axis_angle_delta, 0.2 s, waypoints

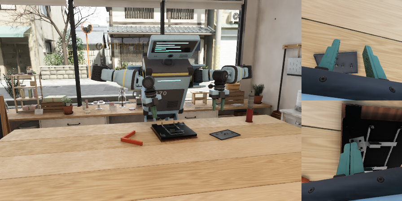R 429 -151 859, -1 16 -99, -41 90 15, 0. L 427 257 882, 0 -1 -100, -1 100 -1, 43. Base. Camera 1575 -345 1201, -97 14 -21, 15 99 -1

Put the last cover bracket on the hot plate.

right position: -0.6 -0.4 -1.2; rotation: -0.46 0.04 -0.89 15.2
left position: -0.1 0.2 -0.1; rotation: 0.95 -0.09 -0.31 0.4; gripper: 4.4
